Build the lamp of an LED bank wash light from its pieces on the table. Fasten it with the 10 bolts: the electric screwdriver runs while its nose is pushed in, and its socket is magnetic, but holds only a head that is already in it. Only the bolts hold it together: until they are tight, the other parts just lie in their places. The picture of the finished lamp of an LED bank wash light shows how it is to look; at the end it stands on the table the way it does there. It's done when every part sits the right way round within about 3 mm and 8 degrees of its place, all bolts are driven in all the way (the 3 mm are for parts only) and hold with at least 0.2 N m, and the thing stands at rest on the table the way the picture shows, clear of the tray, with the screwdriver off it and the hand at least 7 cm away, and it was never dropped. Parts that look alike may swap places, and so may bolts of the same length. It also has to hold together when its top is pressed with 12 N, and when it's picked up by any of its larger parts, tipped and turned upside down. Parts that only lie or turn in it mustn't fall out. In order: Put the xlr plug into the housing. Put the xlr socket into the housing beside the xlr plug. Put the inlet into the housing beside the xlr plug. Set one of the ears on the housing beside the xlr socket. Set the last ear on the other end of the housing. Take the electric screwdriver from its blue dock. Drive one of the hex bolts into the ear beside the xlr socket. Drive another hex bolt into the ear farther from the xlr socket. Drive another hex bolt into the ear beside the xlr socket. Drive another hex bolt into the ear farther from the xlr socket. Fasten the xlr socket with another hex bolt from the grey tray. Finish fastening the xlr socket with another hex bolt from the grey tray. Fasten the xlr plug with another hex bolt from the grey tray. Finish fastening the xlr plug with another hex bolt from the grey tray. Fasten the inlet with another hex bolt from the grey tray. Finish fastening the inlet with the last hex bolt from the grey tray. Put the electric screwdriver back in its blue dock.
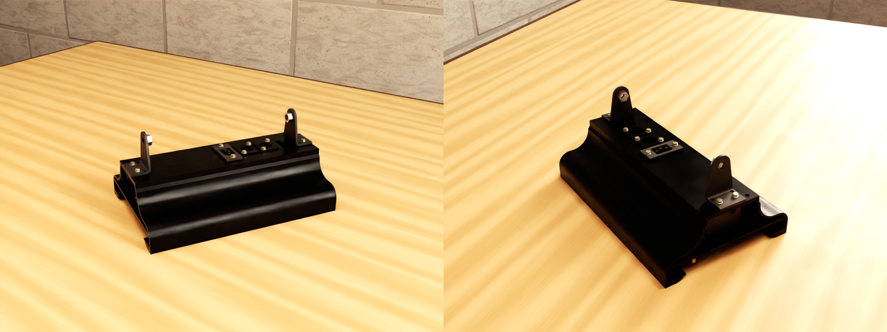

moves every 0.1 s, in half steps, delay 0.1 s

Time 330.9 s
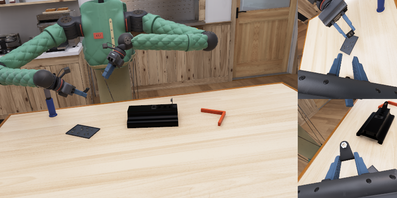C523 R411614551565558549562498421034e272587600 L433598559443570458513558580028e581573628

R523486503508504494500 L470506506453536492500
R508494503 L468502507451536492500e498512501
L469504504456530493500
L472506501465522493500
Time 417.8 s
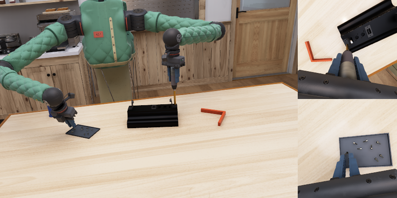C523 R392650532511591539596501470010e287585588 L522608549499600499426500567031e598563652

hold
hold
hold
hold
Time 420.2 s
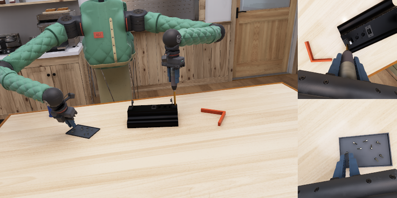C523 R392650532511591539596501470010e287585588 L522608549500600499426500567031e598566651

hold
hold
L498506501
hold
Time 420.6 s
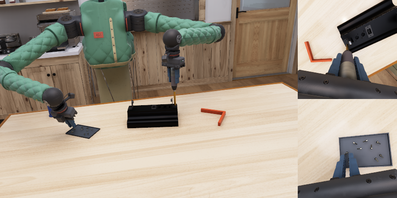C523 R392650532511591539596501470010e287585588 L522609549500600499426500567031e598566652

hold
hold
L497506503
hold
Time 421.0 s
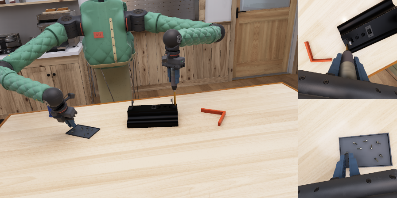C523 R392650532511591539596501470010e287585588 L522609549499600499426500567031e598566651

hold
hold
hold
hold
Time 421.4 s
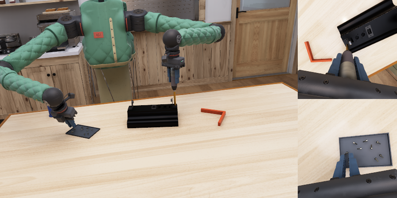C523 R392650532511591539596501470010e287585588 L522609549500600499426500567031e598566652

hold
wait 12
R498498501499502498500
R498508501499506498500
R500518500500512500500
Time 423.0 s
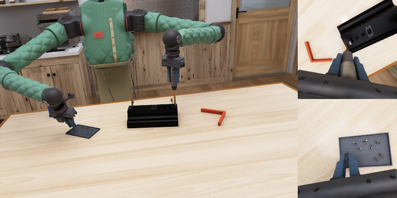C523 R392650531512591539595500469010e287585589 L522609549500600499426500567031e598566651

R500520500500512500500
R500516500
R498512501
R498510501
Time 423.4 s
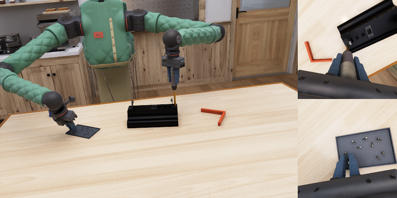C523 R392655531515591538593500464010e286587590 L522609549500600499426500567031e598566652

R498506501
R499504503
hold
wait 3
Re518552512
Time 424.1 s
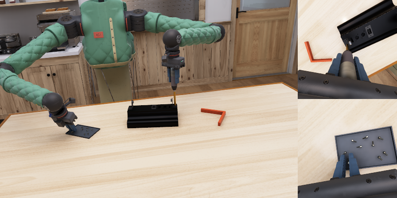C523 R392656531515591538593500463010e287588590 L522609549500600499426501567031e598566652

hold
hold
hold
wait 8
R499500503500500500490
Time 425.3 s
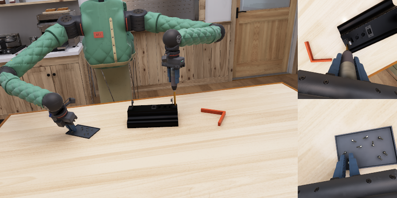C523 R392656531515591538593500463010e288594592 L522609549500600499426500567031e598566651

hold
hold
hold
R499498503 L499504503
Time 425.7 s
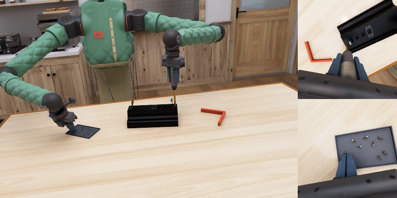C523 R392656531515591538593500463002e288594592 L522609549500600499426501567031e598566651

R500492504 L499498503
R499484503 L499492503
R500474500 L497484503
R500470500 L497474503
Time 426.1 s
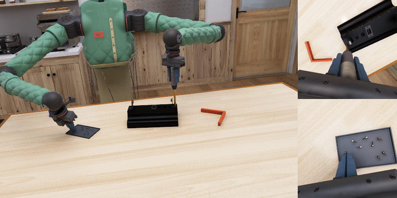C523 R392654531515591538593500463002e287594592 L522608549499600499426500567031e598565652

R499476503 L499456503
R497484503 L497454503
L497464503
L498474501
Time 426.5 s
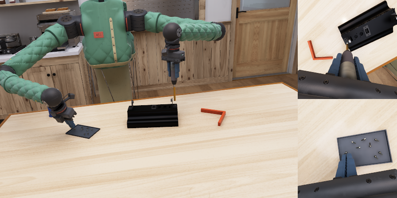C523 R392650531515591538593500463002e287592591 L522600549499600499426500567031e598563651

L498484501
hold
R499498503 L499496503
hold
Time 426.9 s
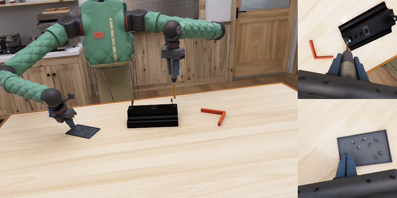C523 R392650531515591538593500463002e287592591 L522598549499600499426500567031e598562651

hold
hold
hold
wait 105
R499496503497498499500 L496492502
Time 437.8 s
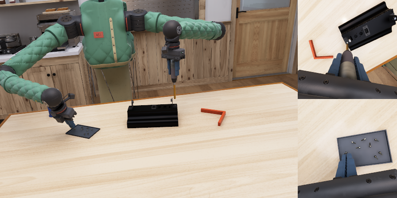C523 R392650531515591538593500463002e287592591 L522599549499600499426500567031e598562651

R501496502493492494500 L496484502
R504496500487484490500 L496472502
R507494501479474487500 L494460500
R510492502471464484500 L484454498501500502500
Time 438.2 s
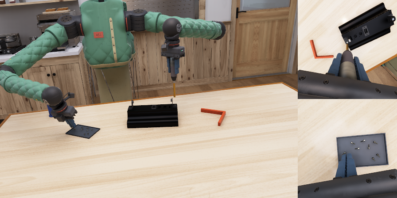C523 R393650531516593533596493472002e286592592 L522595549499600499426500567031e598562650

R512492502466460482500 L466456491503500503500
R513492499464458483500 L447460481506500504500
R513492499464458487500e488496507 L429466476508500508500
R511492500463458490500 L420472475508500509500e460478430
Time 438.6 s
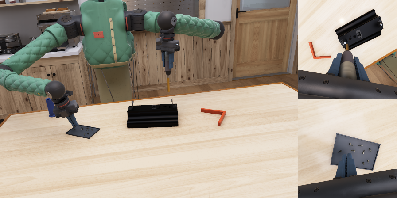C523 R396649531520597514597479507002e281592595 L513587546496600502426496567031e594560643

R512490502464458491500 L419472473508500508500e458468431
R512490503465458493500 L417472472506500508500
R512486502464458496500 L417478474507500510500
R512490503462458499500 L417488474508500509500
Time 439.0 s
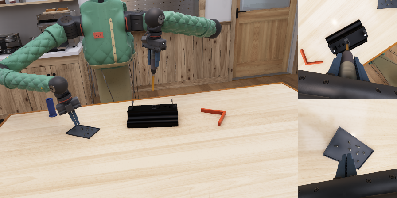C523 R398648531524597495588480543002e277591598 L495582539489599508426486566031e586555629

R513488501464460502500 L418496472508500509500
R512490502467466503500 L416506470508500509500
R510492502477476501500 L415512473508500509500
R505494502486484502500 L412512476508500508500
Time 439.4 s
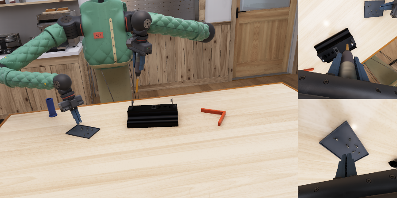C523 R400647531527594477572496569002e274590600 L477583533482597515428477565031e574558616

L414512478506500508500
L418510476507500510500
L418510472508500509500
L418514470508500509500
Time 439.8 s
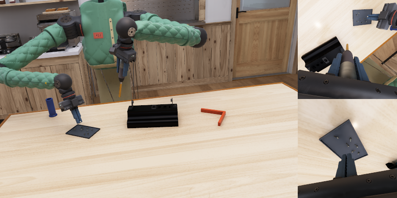C523 R401646530527593475569499572002e273589600 L458586527476595521430468564031e561561605

L421524473507500510500
L426532475507500510500
L428538474508500509500
L433540474508498508500
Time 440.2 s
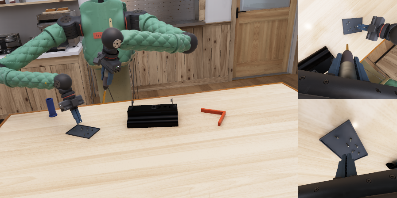C523 R401646530527593475569499572002e273589600 L441593520469591527433459561031e546566596

L432544477508500508500
L435544480507500510500
L438542481507500510500
L447538483506500508500
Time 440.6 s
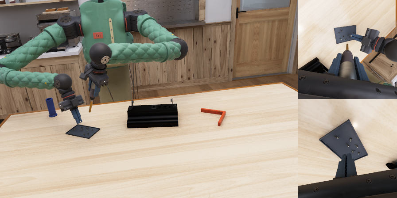C523 R401646530527593475569499572002e273589600 L425603514463587533435451558031e533572590

L456536493504500505500
L468530502
L483518507
L495508509501500502500
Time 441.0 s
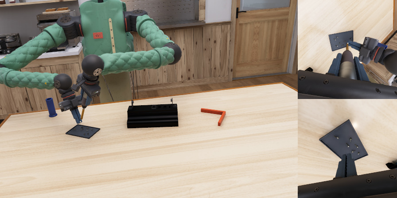C523 R401646530528593475569499572002e273589600 L416611513461585535437448557031e524577588

hold
hold
R501498502
L501496502
hold
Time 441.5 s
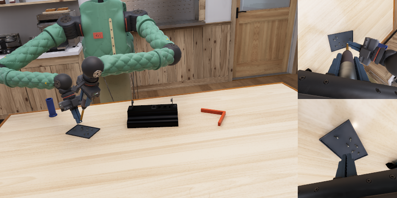C523 R401646530527593475569499572002e273589600 L416612513460585535437447557031e523579588

hold
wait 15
L498500505499502503500
L494508507497506503500
L493512509497508503500
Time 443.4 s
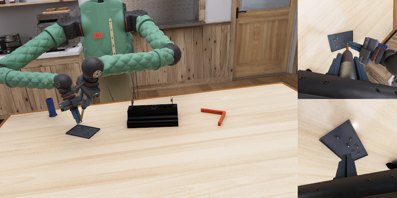C523 R401646530527593475569499572002e273589600 L415613514460585535438447557031e523579588

L495506509495508504500
L498502505495508504500
L500500504495508504500
L500498504497506503500
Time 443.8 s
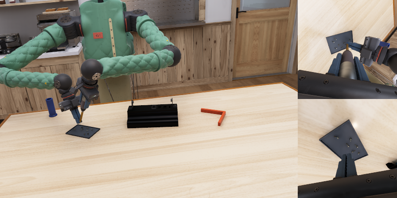C523 R401646530527593475569499572002e273589600 L414615515460585535443447563031e523581588

hold
hold
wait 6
L503498503
L503498503500502500500
